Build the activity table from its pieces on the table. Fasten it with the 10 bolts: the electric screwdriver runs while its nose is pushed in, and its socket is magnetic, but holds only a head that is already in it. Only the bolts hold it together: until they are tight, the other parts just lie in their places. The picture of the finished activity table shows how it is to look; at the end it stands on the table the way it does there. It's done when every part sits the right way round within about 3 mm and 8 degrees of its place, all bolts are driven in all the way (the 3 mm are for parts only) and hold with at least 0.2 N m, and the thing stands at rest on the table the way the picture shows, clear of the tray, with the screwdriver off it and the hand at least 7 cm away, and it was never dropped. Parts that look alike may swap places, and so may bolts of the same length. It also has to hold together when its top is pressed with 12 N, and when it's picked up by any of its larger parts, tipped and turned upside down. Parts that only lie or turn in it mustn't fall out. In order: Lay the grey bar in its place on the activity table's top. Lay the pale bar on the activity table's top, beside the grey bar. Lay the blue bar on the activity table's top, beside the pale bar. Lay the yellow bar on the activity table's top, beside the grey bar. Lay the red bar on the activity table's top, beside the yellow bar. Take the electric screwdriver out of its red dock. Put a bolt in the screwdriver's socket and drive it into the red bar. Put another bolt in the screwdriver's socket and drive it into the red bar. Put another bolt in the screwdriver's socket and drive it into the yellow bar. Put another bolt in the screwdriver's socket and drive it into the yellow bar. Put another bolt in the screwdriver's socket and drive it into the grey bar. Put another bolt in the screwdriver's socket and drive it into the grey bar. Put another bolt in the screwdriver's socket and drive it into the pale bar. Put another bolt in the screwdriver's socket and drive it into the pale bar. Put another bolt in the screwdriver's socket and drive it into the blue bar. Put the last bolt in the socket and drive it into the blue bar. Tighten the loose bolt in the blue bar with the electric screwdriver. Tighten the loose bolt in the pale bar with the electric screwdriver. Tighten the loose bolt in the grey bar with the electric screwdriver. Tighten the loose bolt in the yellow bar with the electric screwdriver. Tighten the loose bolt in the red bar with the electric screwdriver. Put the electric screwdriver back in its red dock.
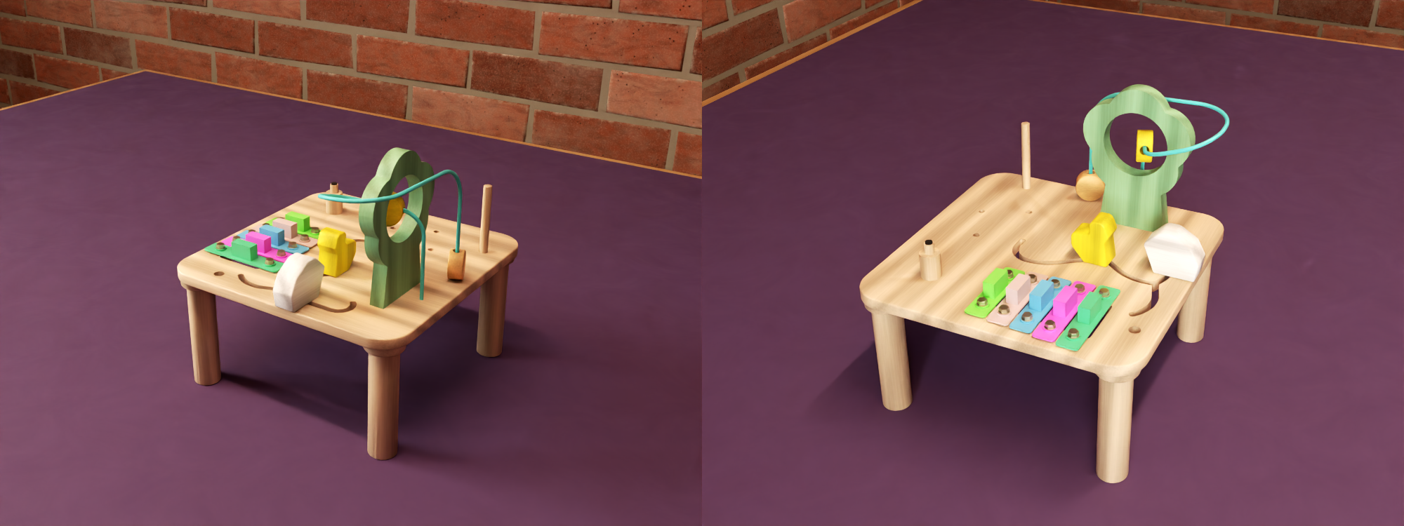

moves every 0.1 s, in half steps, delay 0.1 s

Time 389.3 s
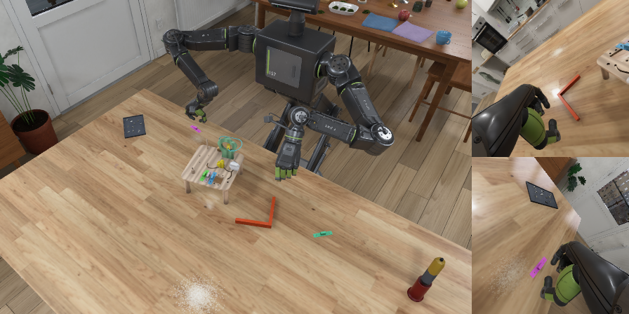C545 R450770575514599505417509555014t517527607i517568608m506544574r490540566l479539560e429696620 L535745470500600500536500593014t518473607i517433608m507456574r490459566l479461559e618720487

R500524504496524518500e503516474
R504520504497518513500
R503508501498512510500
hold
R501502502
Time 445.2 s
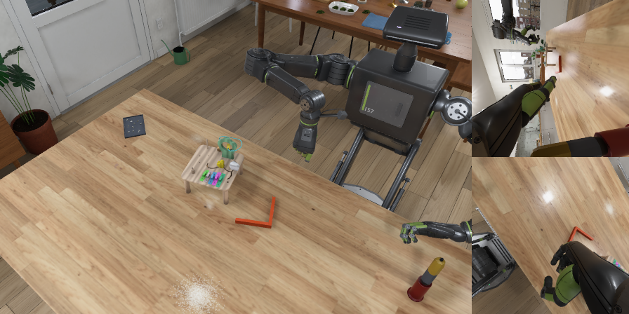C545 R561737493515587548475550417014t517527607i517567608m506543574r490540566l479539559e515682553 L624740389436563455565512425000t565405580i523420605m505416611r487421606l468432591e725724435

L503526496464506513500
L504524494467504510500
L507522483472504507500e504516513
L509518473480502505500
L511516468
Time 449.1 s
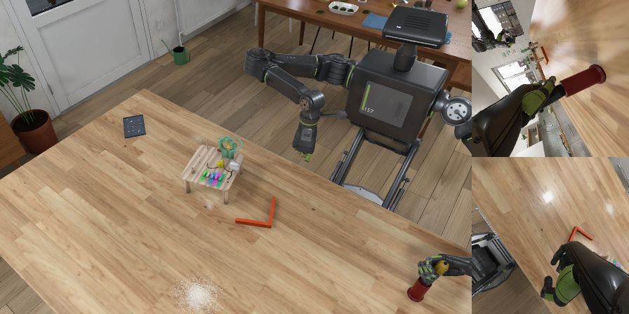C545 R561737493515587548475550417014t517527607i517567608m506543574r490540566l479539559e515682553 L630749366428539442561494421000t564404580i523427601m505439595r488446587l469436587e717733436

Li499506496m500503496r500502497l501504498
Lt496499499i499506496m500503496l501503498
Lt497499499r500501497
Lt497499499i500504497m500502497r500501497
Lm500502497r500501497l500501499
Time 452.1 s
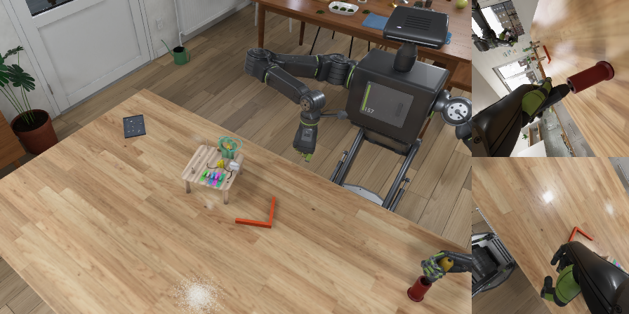C545 R562737493515587548475550417014t517527607i517567608m506543574r490540566l479539559e515681553 L629743366428538442561494421000t554400578i522437597m505452588r488455580l470447578e717731435

L499476503e504486494
L502486504i500503497m500502496r500501497l500501499
hold
Li500503497r500501497l500501499
Lm500502496
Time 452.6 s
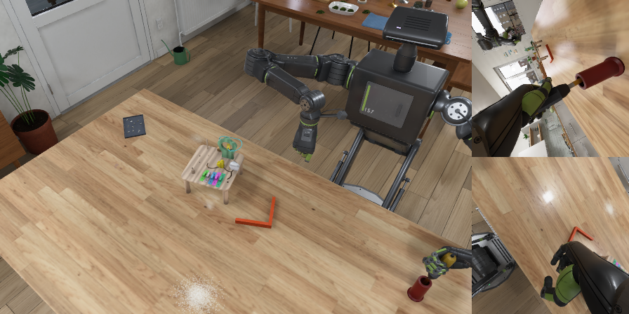C545 R561737493515587548475550417014t517527607i517567608m506543574r490540566l479539559e515682553 L629738366428538442561494421000t554400578i522440595m505454585r489457579l470449577e718729434

Li500503497r500501497
L501488506l500501499
L499472507m500501496r500501497
L501454506i499503497m500501496r500501497
L503440505m500501496l501501499
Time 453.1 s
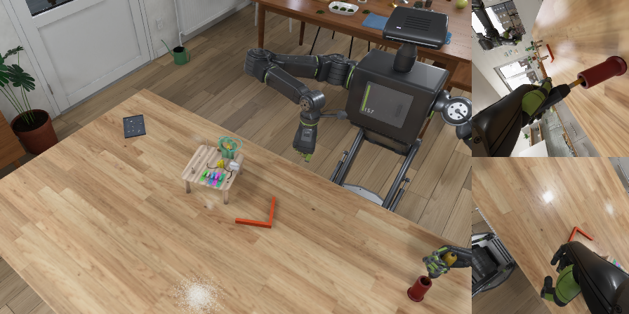C545 R561737493515587548475550417014t517527607i517567608m506543574r490540566l479539559e515682553 L628736366428538442561494421000t554400578i523442595m505456584r489458578l470450576e718729433

L503432505m500501496r500501497
L501430506i500503497m500501496r500501497
L501442506m500501496r500500497l500501499
L499456503t503502501i500503497m500501496r500500497
L498472501t506503502m500501496r500500497
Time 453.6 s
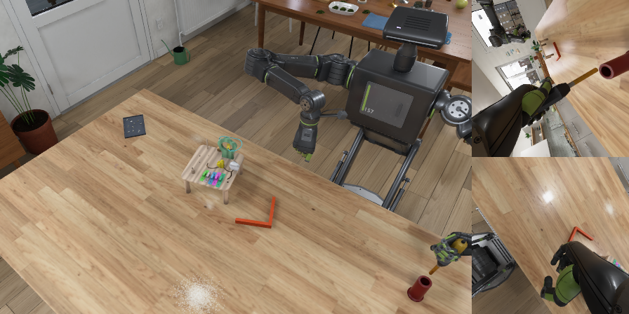C545 R561737493515587548475550417014t517527607i517567608m506543574r490540566l479539559e515682553 L629721367428539442560494421000t554400577i522445593m505458581r489460576l471451576e717723430

L498486501t508504502m500501496l500501499
Lt508504502i501502497m500501496r500500497
Li501502497
Li500502497m500501496r499500497l500501499
Li499502497r499500497
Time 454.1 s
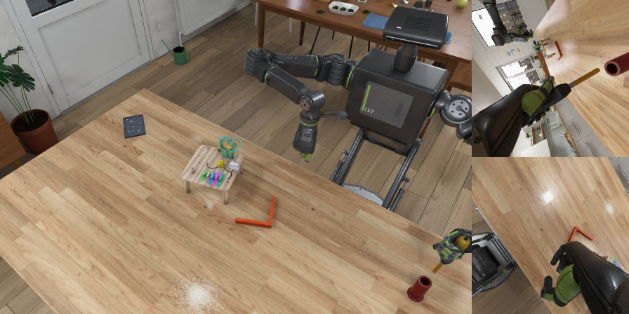C545 R561737493515587548475550417014t517527607i517567608m506543574r490540566l479539559e515682553 L628718367428539443560495421000t561402579i523447592m505460580r489461575l471452575e716722430

Li499502497m500501496
Li499502497r500500497l500501499
Li500502497m500501496r500500497
Li500502497r500500497
Li500502497m500501496r500500497l500501499
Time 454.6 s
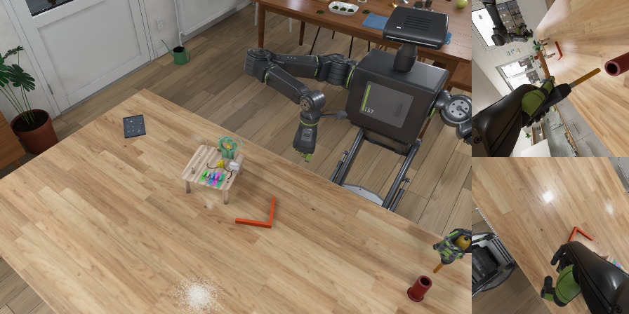C545 R561737493515587548475550417014t517527607i517567608m506543574r490540566l479539559e515682553 L628718367428539443560495421000t562402579i522449591m505461578r489462573l471453574e716722430

Li500502497r500500497
Li500502497m500501496r500500497
Li500502497r500500496l500501498
Li500502497m500500496
Li500502497m500500496
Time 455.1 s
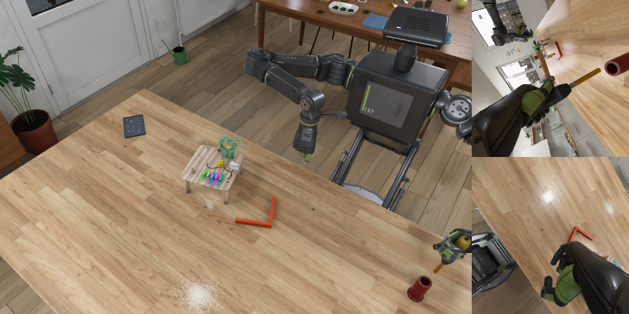C545 R561737493515587548475550417014t517527607i517567608m506543574r490540566l479539559e515682553 L628718367428539443560495421000t562402579i522450590m505463577r489464572l471454574e717722430

Li500502497m500500496r499500496
hold
Li500502497m500500496
Lr500500496l500501499
Li500502497m500500496
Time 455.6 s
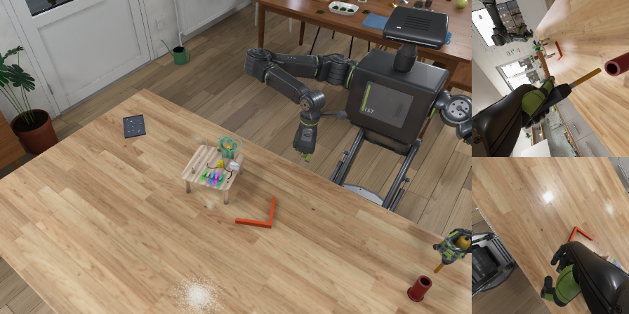C545 R561737493515587548475550417014t517527607i517567608m506543574r490540566l479539559e515682553 L628718367428539443560495421000t562402579i522452589m506464575r489465570l471455573e717722430

hold
Li500502497m499500496r500500496l500500498
Lm499500496
Li500502496
Lm500500496r499500496l500500499
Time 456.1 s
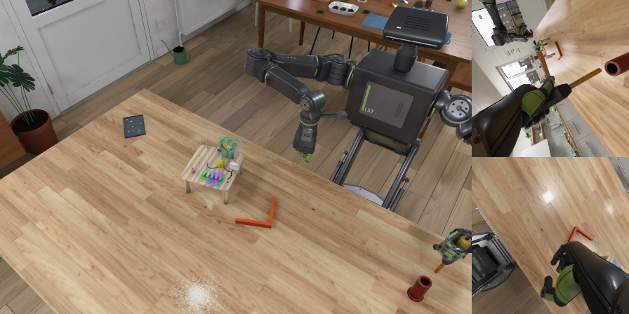C545 R561737493515587548475550417014t517527607i517567608m506543574r490540566l479539559e515682553 L628718367428539443560495421000t562402579i522453588m505465574r489466569l471456572e717722430

Lm500500496
Li500502496m500500496
Lm500500496r500500496l500500499
Lm500500496
Li500502496m500500496
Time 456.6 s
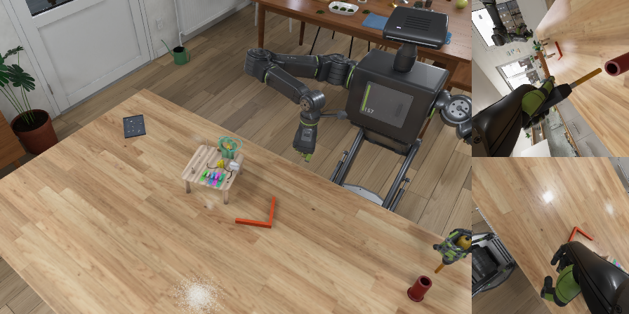C545 R561737493515587548475550417014t517527607i517567608m506543574r490540566l479539559e515682553 L628718367428539443560495421000t562402579i522455587m505466572r489467567l471457572e717722430

Lm500500496r500499496l500500498
Lm500500496
Li500502496m500500496
Lm500500496r499499496l500500498
Lm499500496
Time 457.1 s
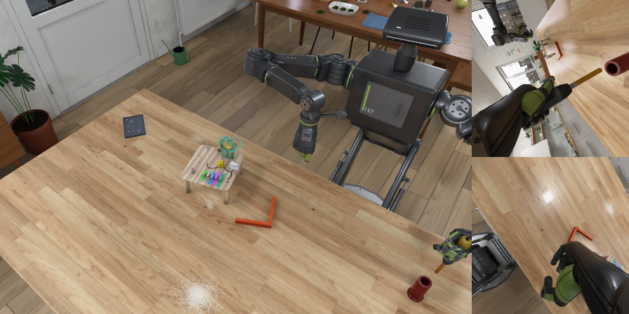C545 R561737493515587548475550417014t517527607i517567608m506543574r490540566l479539559e515682553 L628718367428539443560495421000t562402579i521456586m506467571r489468566l471458571e717722430

L500492504m499500496
L500474504i500502496m500500496r500499496l500500498e500486496
L502458504m500500496
L501454502m500500496
L499462503m500500496r499499496l500500498
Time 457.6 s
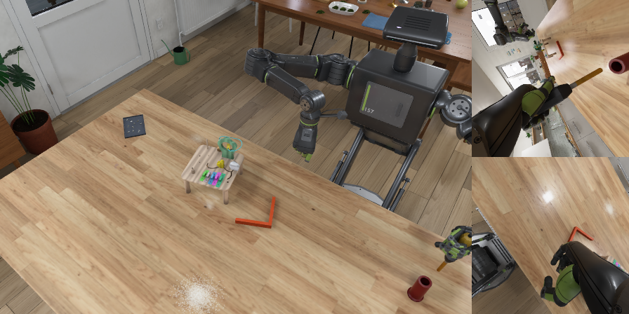C545 R561737493515587548475550417014t517527607i517567608m506543574r490540566l479539559e515682553 L629714367428539442560495421000t562403579i521457586m505468569r489469565l472458571e716720429

L499476503m500500496
Lm500500496
Lm500500496l500500498
Li500502496r500499496
Lm500500496
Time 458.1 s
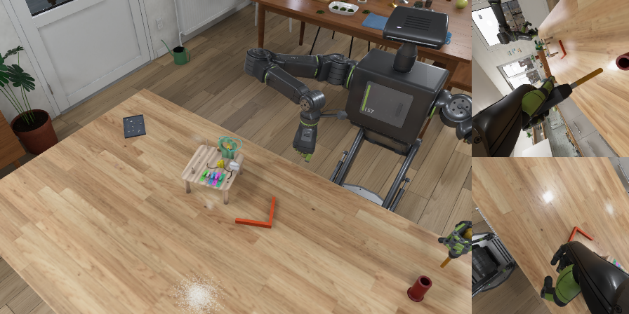C545 R561737493515587548475550417014t517527607i517567608m506543574r490540566l479539559e515682553 L629709367428539443560495421000t562403579i521457585m505469568r489469565l472459570e715718428

Ll500500498
Lm500500496 B500497500
B500492500
L498494505r499499496l500500498 B500485500
Lm500500496 B500479500
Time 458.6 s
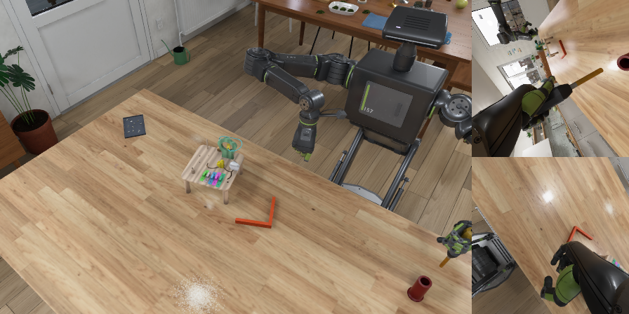C545 R560737494514587548475550417014t517527607i517567608m506543574r490540566l479539559e514682554 L627709368428539443560495421000t563403579i521458585m506469567r489469564l472459570e714718428

B500472500
Ll500500498 B500465500
B500460499
B500454499
Lm500499496 B500450500
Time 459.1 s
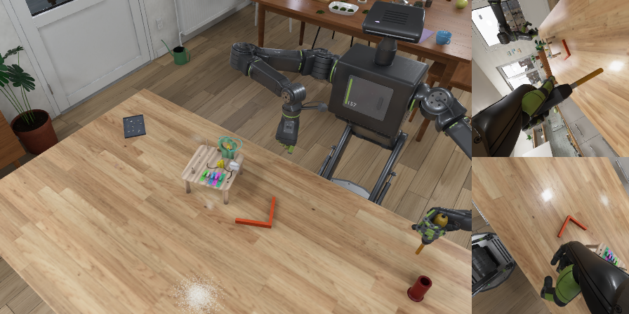C545 R545737505515587548475550417014t517527607i517567608m506543574r490540566l479539559e501682564 L612709379428539443560495420000t563403579i521458585m506469567r489469564l472460570e701718438

B500445500
B500440499
B500437499
B500434500
B500431500
